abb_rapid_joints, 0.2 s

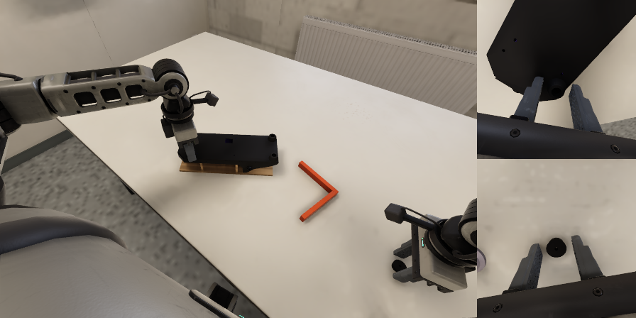R joints 89 53 -120 116 -106 63 -22, 359 -222 20, 0 0 -100, 100 -1 0, 40. L joints 52 69 -63 112 -105 86 -2, 385 324 77, 0 0 -100, -67 -75 0, 36. Torso joints 385. Base. Head 27 50. Camera 109 35 493, 57 29 -77, 45 -89 0
T_ROB_R: MoveAbsJ [89.0,52.7,-120.1,116.2,-105.5,62.9,-22.3], vmax, fine, tool0;
T_ROB_R: g_MoveTo 40.4;
T_ROB_L: MoveAbsJ [51.6,68.9,-62.9,111.6,-105.4,86.2,-1.8], vmax, fine, tool0;
T_ROB_L: g_MoveTo 36.1;
Set_torso [384.9];
Set_base [0.0,0.0,0.0];
Set_head [26.9,50.0];

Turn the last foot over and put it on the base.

T_ROB_R: g_MoveTo 0.4;
Set_base [-0.2,0.0,0.0];
